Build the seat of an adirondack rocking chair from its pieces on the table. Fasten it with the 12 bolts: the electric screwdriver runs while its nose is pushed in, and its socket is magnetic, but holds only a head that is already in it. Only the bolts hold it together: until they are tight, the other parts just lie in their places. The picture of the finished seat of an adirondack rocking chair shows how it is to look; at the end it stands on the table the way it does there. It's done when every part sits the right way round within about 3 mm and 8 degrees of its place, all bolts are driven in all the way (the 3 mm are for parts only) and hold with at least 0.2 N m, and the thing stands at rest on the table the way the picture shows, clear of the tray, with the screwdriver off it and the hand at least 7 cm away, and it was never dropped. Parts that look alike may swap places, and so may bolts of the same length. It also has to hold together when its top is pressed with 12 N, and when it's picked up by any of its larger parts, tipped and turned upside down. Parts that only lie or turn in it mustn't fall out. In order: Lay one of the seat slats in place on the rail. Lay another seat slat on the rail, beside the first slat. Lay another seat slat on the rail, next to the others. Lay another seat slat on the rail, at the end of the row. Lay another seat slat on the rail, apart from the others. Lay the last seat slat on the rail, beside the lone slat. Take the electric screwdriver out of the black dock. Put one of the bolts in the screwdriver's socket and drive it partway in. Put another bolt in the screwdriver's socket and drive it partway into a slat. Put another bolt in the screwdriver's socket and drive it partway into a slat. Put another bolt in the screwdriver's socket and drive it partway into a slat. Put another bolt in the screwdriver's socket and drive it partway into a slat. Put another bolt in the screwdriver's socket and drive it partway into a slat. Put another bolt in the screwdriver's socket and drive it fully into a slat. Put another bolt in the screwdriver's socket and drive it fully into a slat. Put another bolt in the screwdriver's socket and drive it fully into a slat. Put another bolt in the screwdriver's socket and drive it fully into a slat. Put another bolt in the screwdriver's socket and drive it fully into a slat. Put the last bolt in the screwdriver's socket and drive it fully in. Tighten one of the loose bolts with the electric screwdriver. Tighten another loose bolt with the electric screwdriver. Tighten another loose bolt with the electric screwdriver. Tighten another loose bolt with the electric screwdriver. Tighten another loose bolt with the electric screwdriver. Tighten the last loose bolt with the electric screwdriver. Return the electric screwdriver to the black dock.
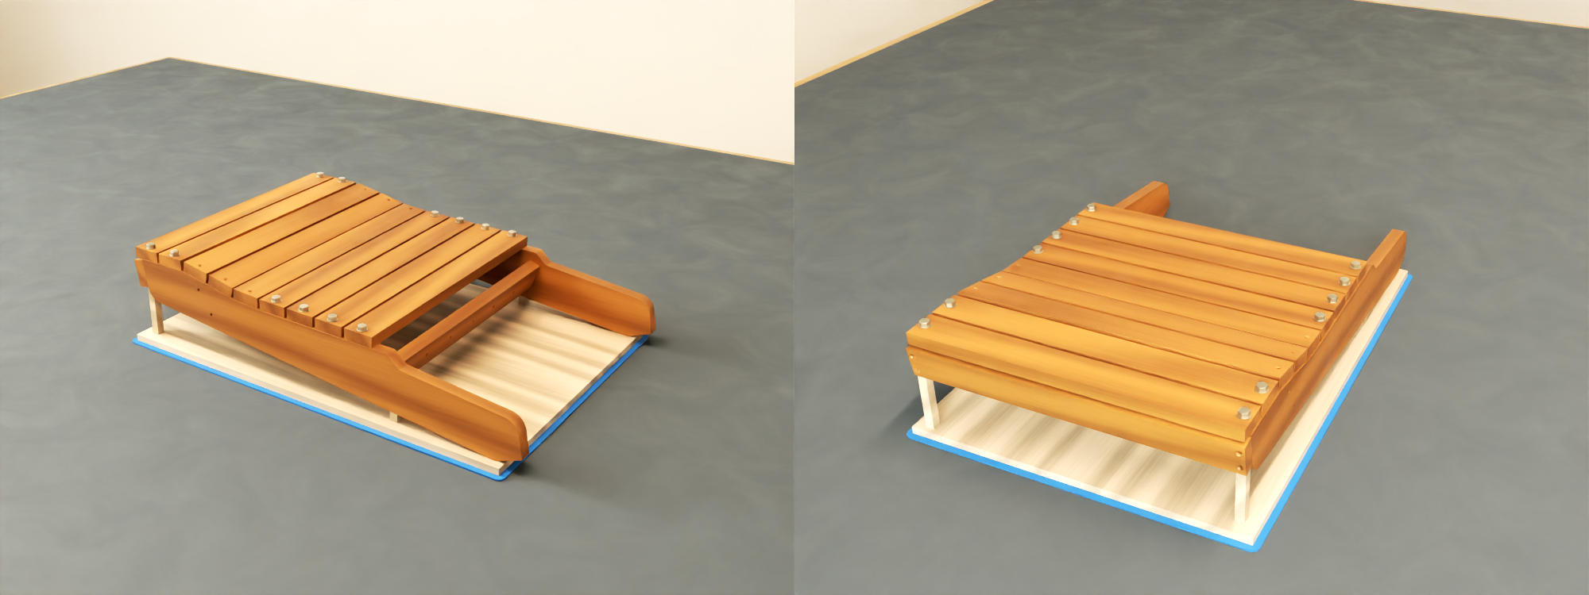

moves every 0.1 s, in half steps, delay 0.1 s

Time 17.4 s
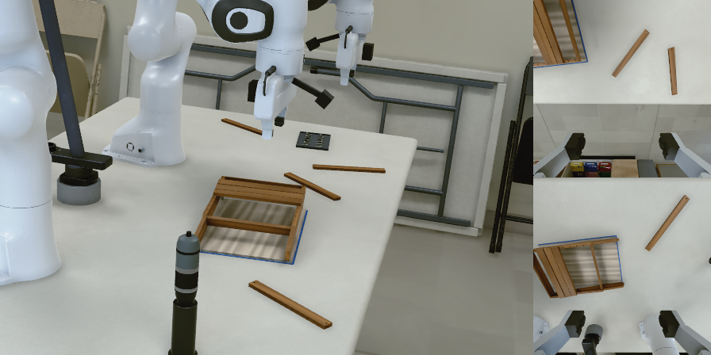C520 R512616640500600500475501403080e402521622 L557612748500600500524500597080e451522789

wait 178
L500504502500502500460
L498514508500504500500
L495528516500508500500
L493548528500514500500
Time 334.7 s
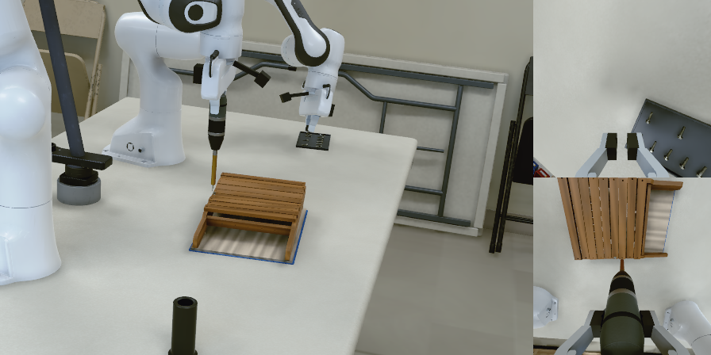C520 R483620687501600501486501401037e390522627 L543673839485594470481527594010e467542842

L515522597531526478500
L512522583527524481500
L510518568521520485500
L506514548518514491500
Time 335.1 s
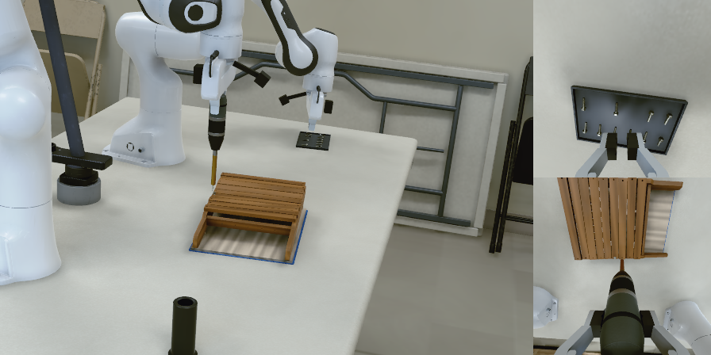C520 R483620687501600501486501401037e390522627 L546677859495600491503509600010e467544844

L506510532512510493500
L505506518508506496500
L501504512506502498500
hold
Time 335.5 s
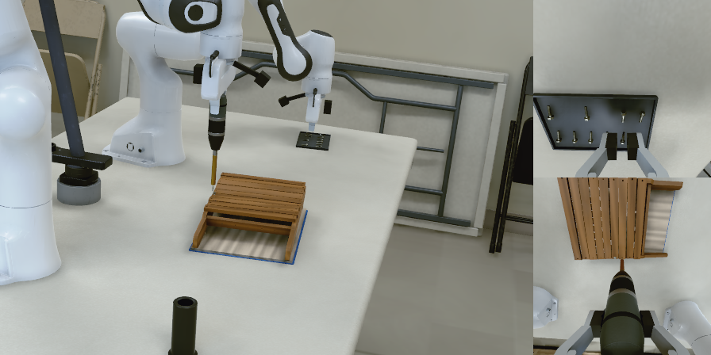C520 R483620687501600501486501401037e390522627 L547679865499600499510501600010e469546845

hold
L500500500
hold
hold
hold
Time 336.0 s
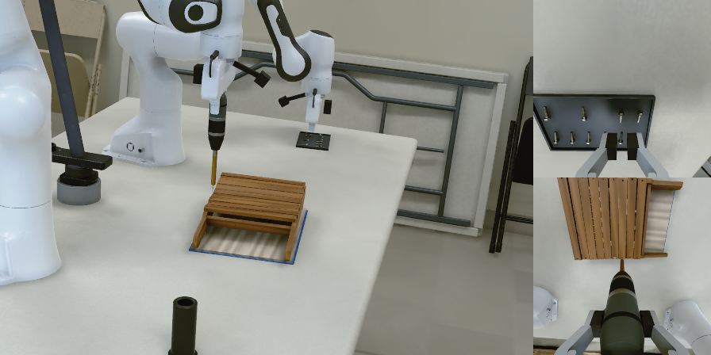C520 R483620687501600501486501401037e390522627 L547679866499600500510500600010e469545845

hold
hold
hold
hold
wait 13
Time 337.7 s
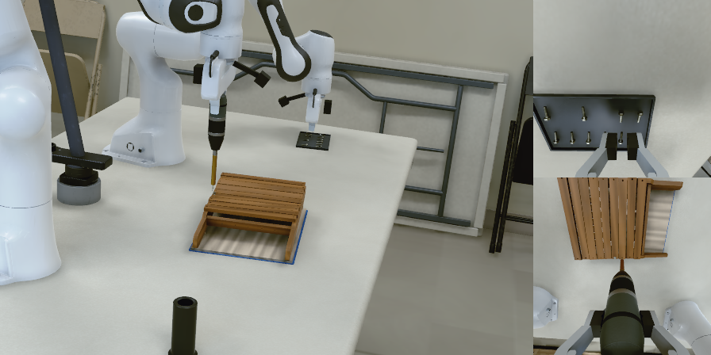C520 R483620687501600501486501401037e390522627 L547679866499600500510500600010e469545845

hold
hold
hold
hold
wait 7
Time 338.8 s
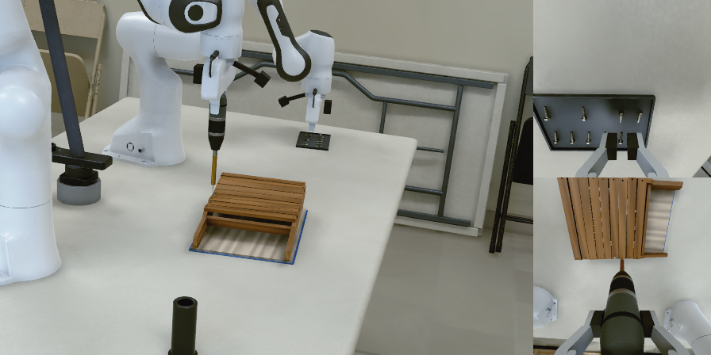C520 R483620687501600501486501401037e390522627 L547679866499600500510500600010e469545845

hold
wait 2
R500500500
R500506500
R498512500
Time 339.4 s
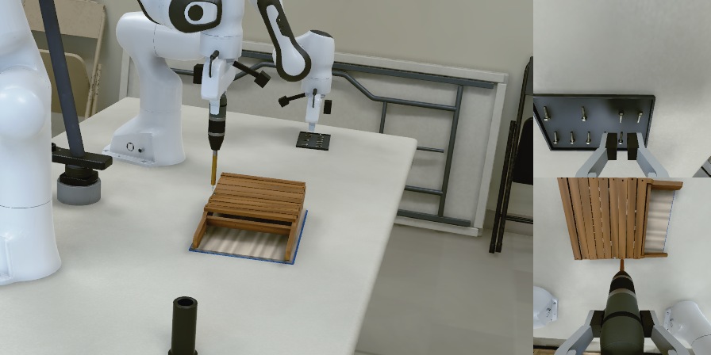C520 R483620687501600501486501401037e390522627 L547679866499600500510500600010e469545845

R498512500
R498510502
R498506502
R500504500
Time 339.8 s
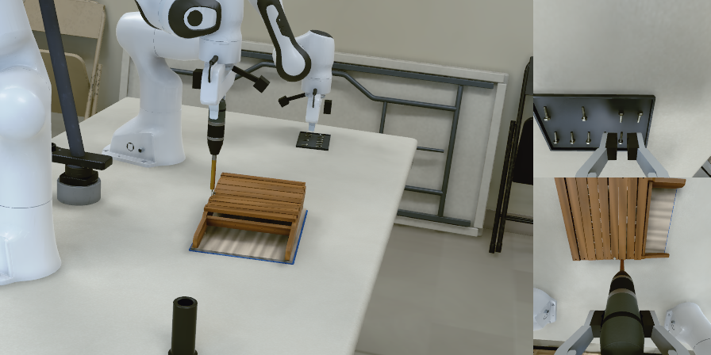C520 R482623687501600501486501401037e391521627 L547679866499600500510500600010e469545845

R500504500
R500504500 L500500500500502500500
R500502500
hold
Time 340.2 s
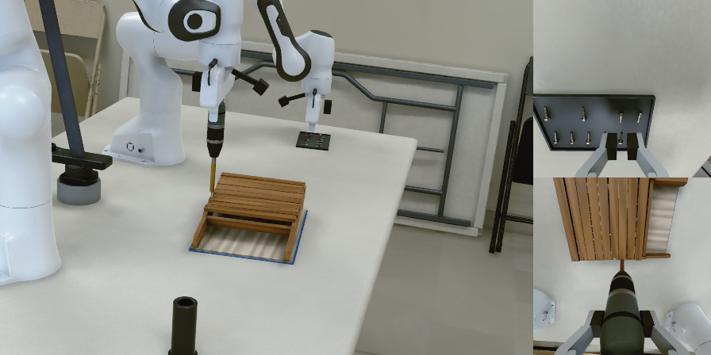C520 R482624687501600501486501401037e392521627 L547679866499600500510500599010e469545845

hold
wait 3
R500500496
R502498494
hold
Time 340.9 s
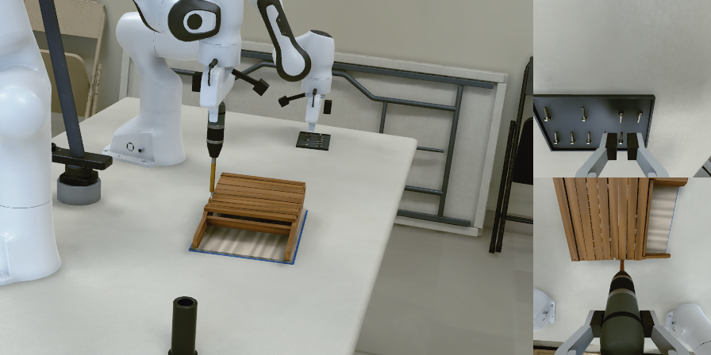C520 R482624687501600501486501401037e392521627 L547679866499600500511500599010e469545845

R504498504
R500498508
R496498506500500500500
R494498502
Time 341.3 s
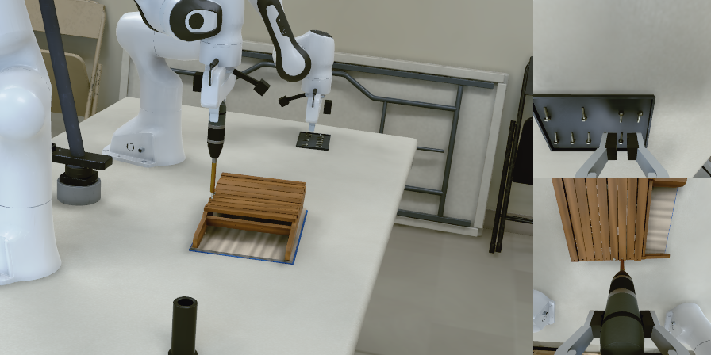C520 R482624687501600500486500401037e392521628 L547679866499600500511500599010e469545845

R496500496
R500500494
R504500494
R504500498
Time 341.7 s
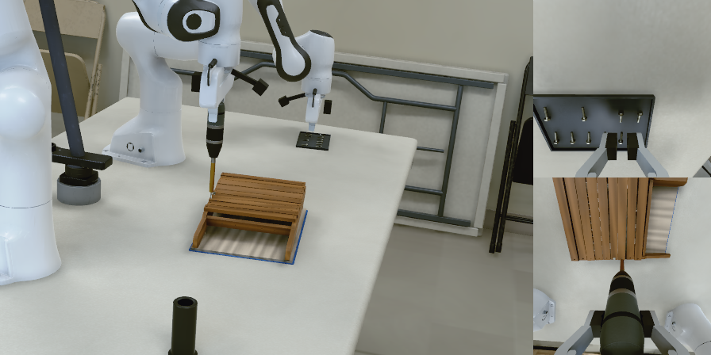C520 R482624687501600501487501401037e391521627 L547679866499600500511500599010e469545845

R500500502
hold
R500500502
hold
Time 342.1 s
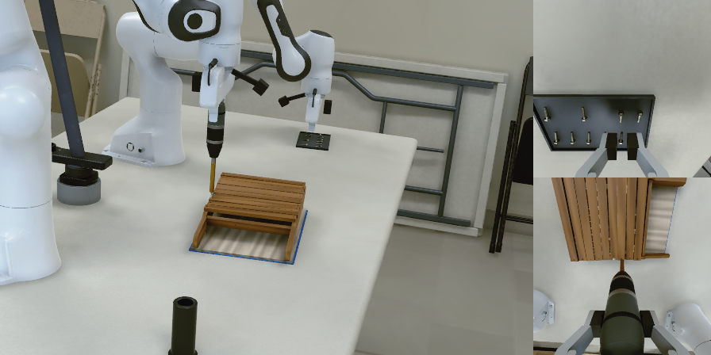C520 R482624687501600500486500401037e392521627 L547679866499600500511500599010e469545845

hold
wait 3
R500500504
R500500506
R498500504
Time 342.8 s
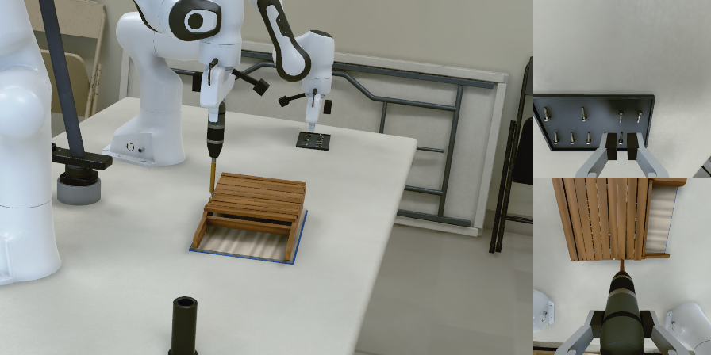C520 R482624687500600500486500401037e392521628 L547679866499600500511500599010e469545845

R494500498
R496500494
R502500492
R506500496
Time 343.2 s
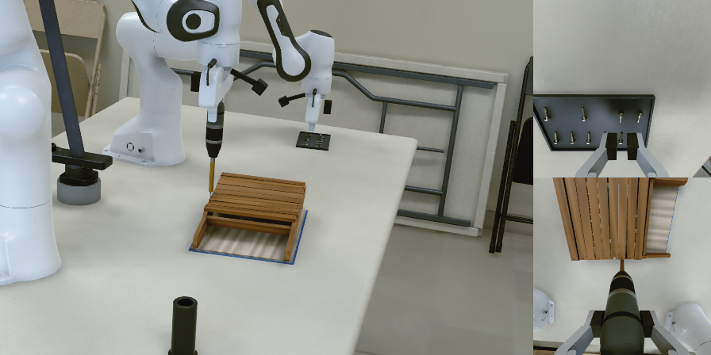C520 R482624687501600501487501401037e391521627 L547679866499600500511500599010e469545845

R506498502
R504498506
R500500506
R496500502
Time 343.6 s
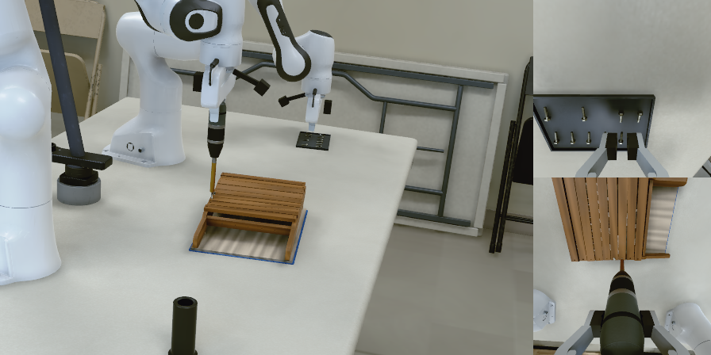C520 R483624687500600500486500401037e392521628 L547679866499600500511500599010e469545845

R496500498
hold
hold
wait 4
R500500496
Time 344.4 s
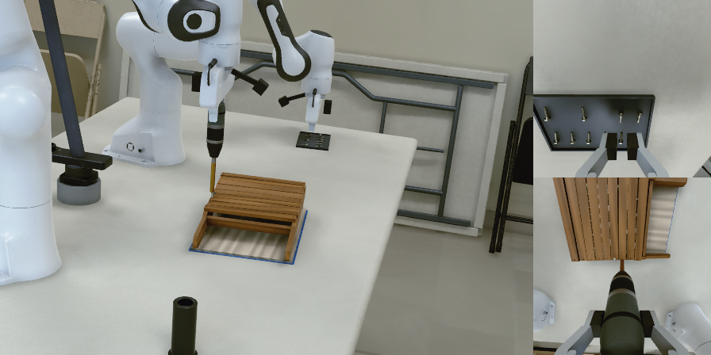C520 R482624687501600501486501401037e392521627 L547679866499600500511500599010e469545845

R498500492
R500500492
R504500498
R506500502
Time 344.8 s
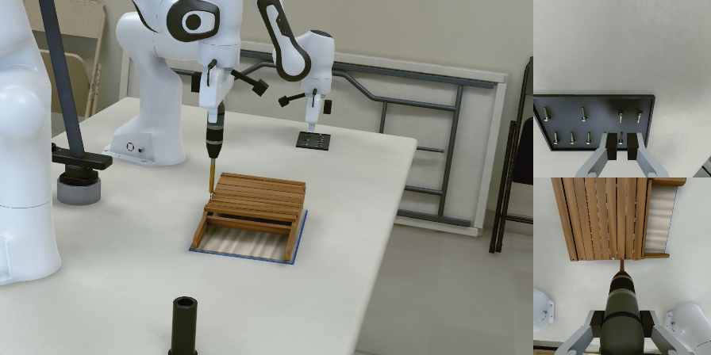C520 R482624686501600501487501401037e391521627 L547679866499600500511500599010e469545845

R504500506
R500500508
R496500504
R494500498
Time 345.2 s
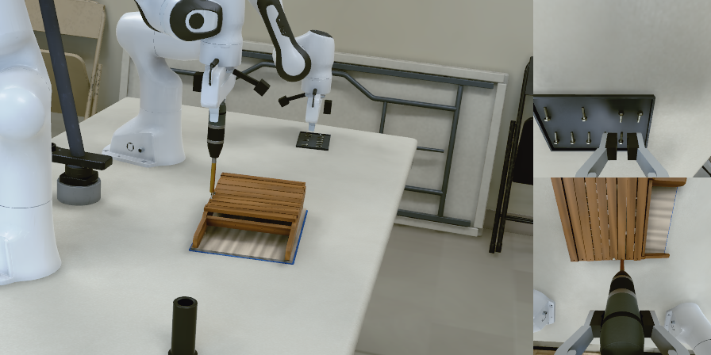C520 R482624687500600500486500401037e393521628 L547679866499600500511500599010e469545845

R496500496
R500500496
R502500498
R502500500
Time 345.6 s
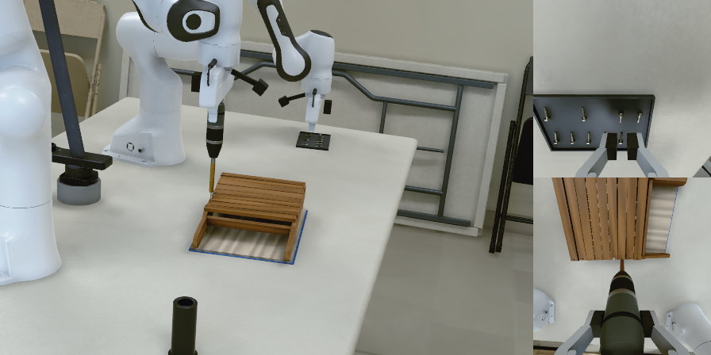C520 R482624686501600501486501401037e391521627 L547679866499600500511500599010e469545845

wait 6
R502496500
R502490500
R500484502
R500480502
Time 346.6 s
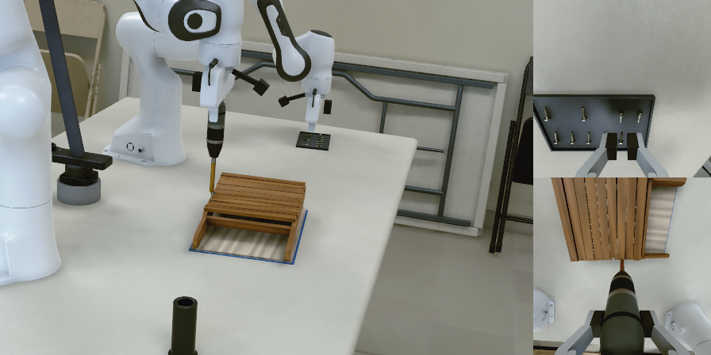C520 R482624686500600501486501401037e391521627 L547679866499600500511500599010e469545845

R500480502
R500482502
R500488502
hold
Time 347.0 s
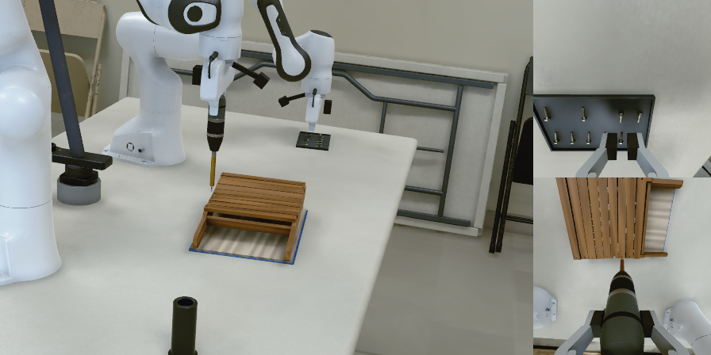C520 R482620687501600501486501401037e390522627 L547679866499600500511500599010e469545845

hold
R500498500
hold
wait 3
R500502500
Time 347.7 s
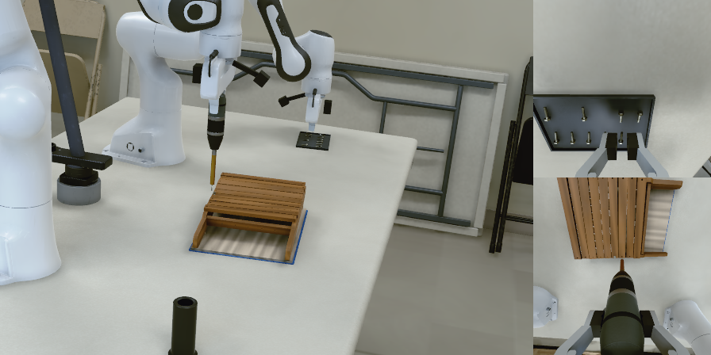C520 R482620687501600501486501401037e389522627 L547679866499600500511500599010e469545845

R502510500
R504514500
R502512500
R500508500
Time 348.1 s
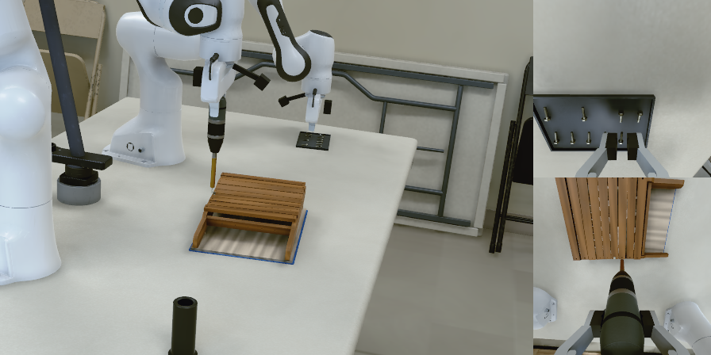C520 R483622687500600501486501401037e391521627 L547679866499600500511500599010e469545845

R500506500
R502504500
R502504502
R500502502
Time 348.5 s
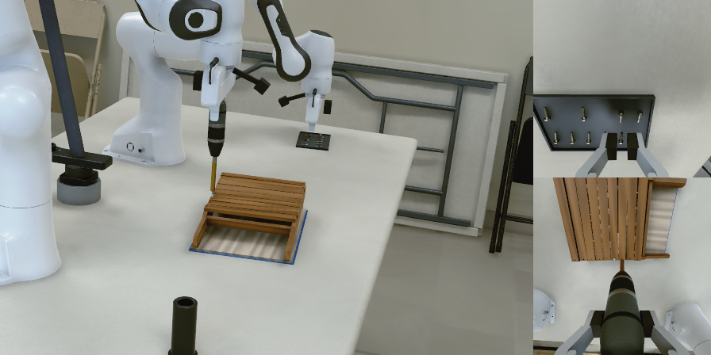C520 R483624687501600501486501401037e392521627 L547679866499600500511500599010e469545845

hold
hold
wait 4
R500500498
hold
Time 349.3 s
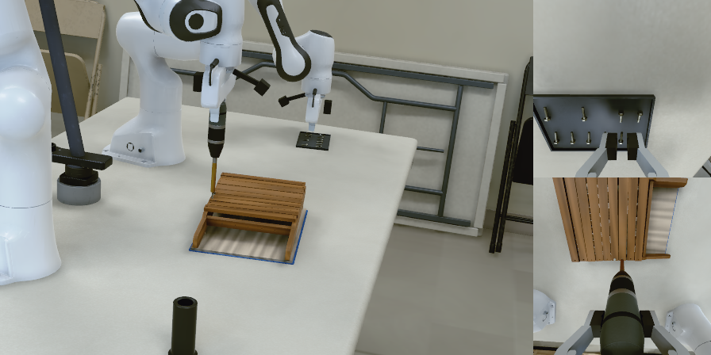C520 R483624687501600501486501401037e392521628 L547679866499600500511500599010e469545845

R500500500
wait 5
R500500500
R500502500
R500504500
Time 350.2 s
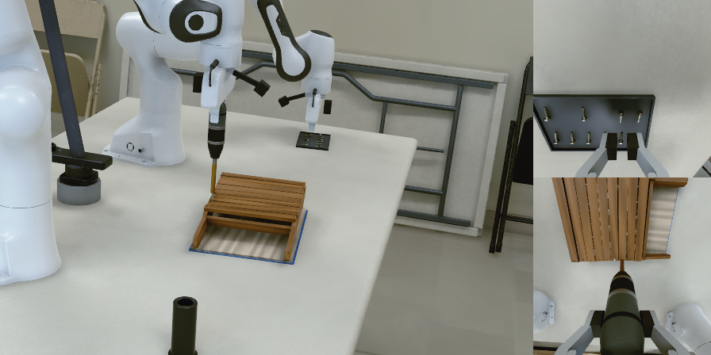C520 R483625687501600501486501401037e393521628 L547679866499600500511500599010e469545845

R500502500
R500502500
R500502500
R500502500
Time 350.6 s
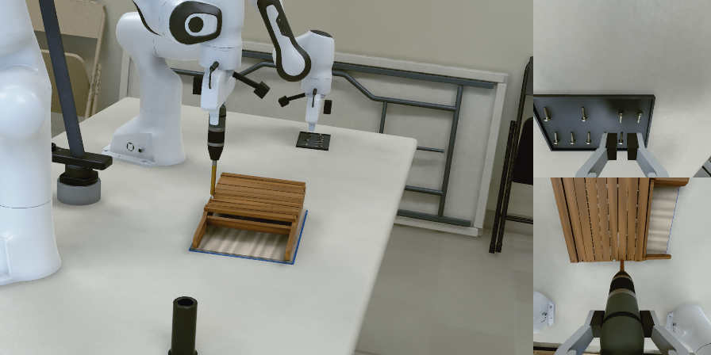C520 R483626687501600501486501401037e393521628 L547679866499600500511500599010e469545845

hold
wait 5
R500498498
R500498496
R500498496
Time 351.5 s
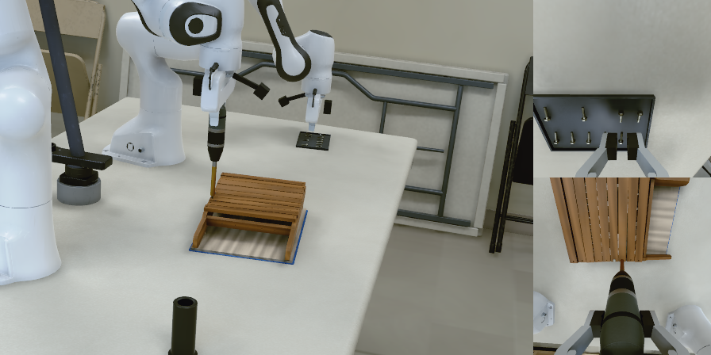C520 R483626687501600501486501401037e394521628 L547679866499600500511500599010e469545845

R500498496
hold
hold
R500500500
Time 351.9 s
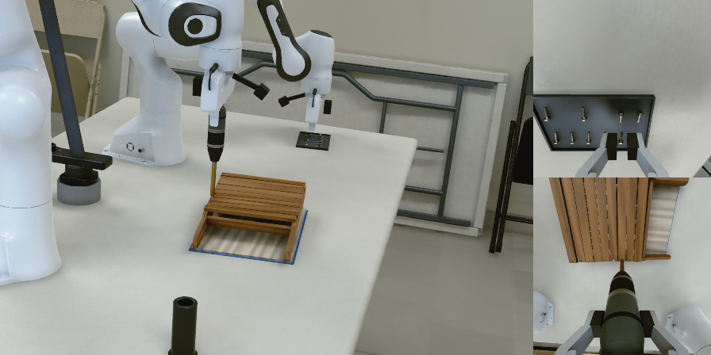C520 R483626686501600501486501401037e393521628 L547679866499600500511500599010e469545845

R500500502
hold
hold
hold
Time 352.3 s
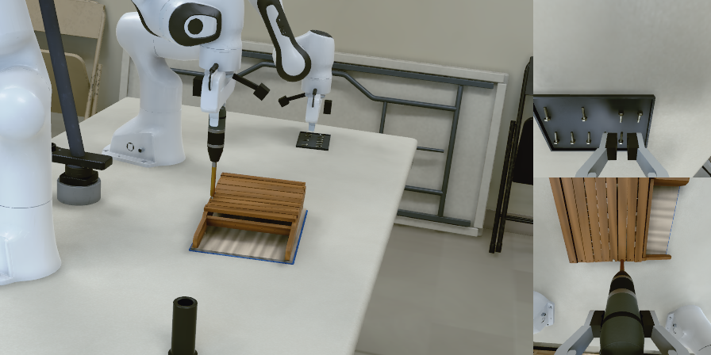C520 R483627686501600501486501401037e393521628 L547679866499600500511500599010e469545845

hold
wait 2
R500500500
R500502500
R500504500
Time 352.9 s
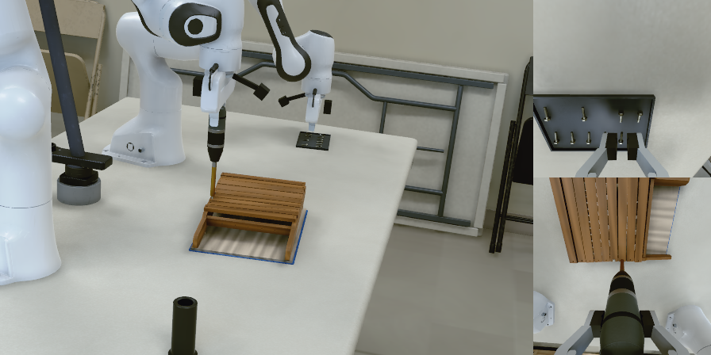C520 R483627687500600501486501401037e393521628 L547679866499600500511500599010e469545845

R500508500
R500510500
hold
hold
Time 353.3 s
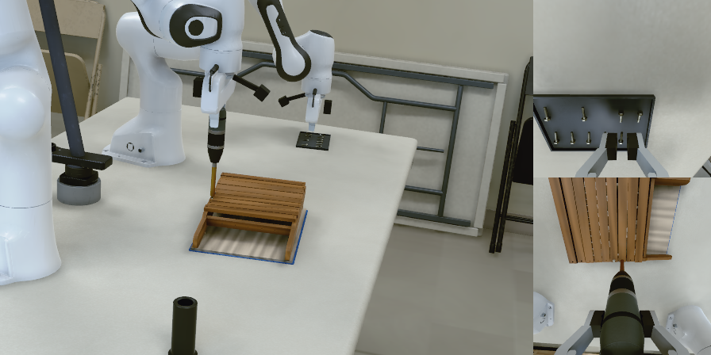C520 R483627687500600501486501401037e394521628 L547679866499600500511500599010e469545845

hold
hold
hold
hold
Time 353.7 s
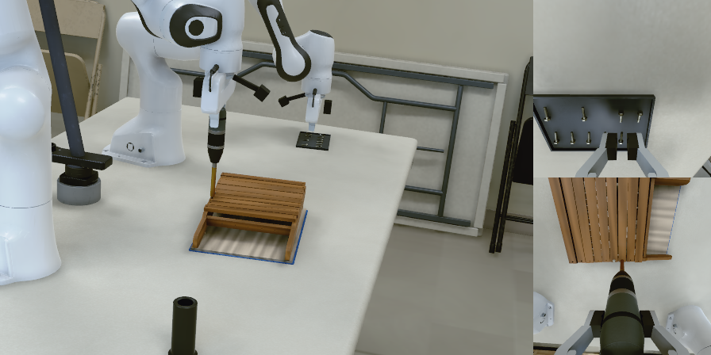C520 R483627687500600501486501401037e394521628 L547679866499600500511500599010e469545845

hold
hold
hold
hold
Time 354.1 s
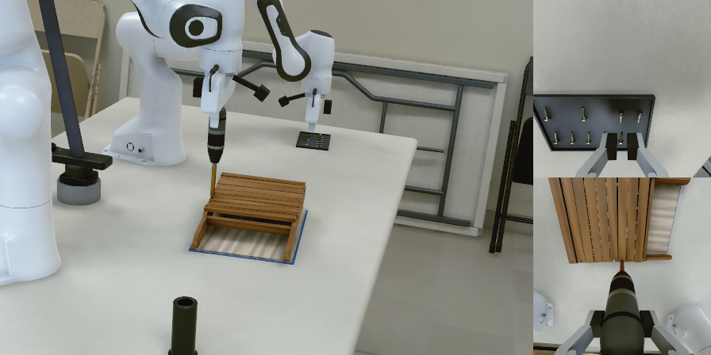C520 R483627687500600501486501401037e394521628 L547679866499600500511500599010e469545845

hold
hold
hold
hold
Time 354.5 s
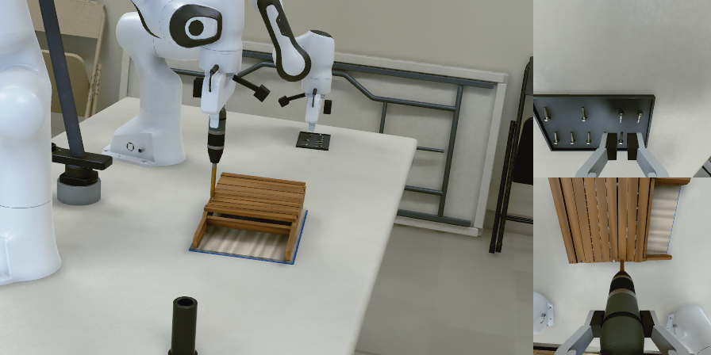C520 R483627687500600501486501401037e394521628 L547679866499600500511500599010e469545845

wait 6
L500504500
L500512500
L500520498
L500522498
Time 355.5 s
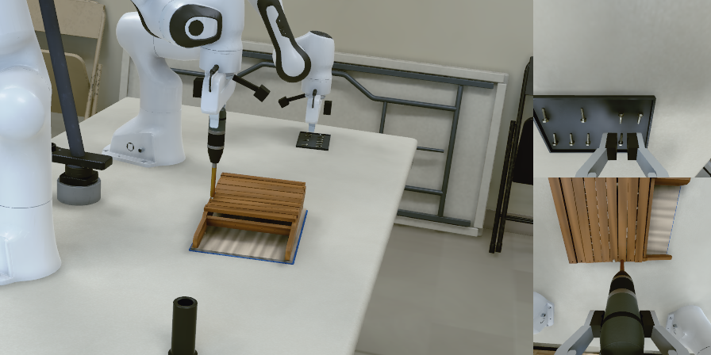C520 R483627687500600501486501401037e394521628 L547680866499600500511500599010e470546845

L500520496
L500514498
L500510500
L500506500
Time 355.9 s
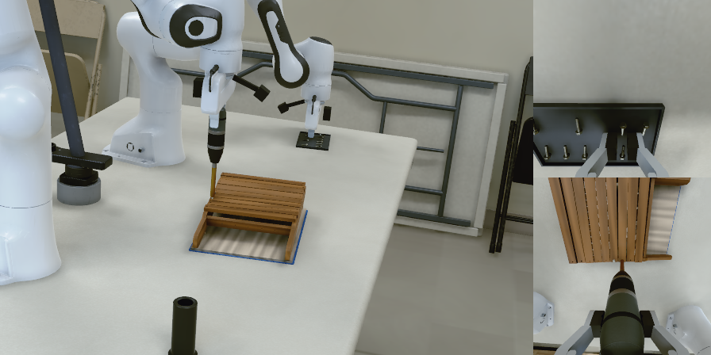C520 R483627687500600501486501401037e394521628 L547684865499600500511500599010e472549846

hold
hold
L500500500500500500490
hold
hold
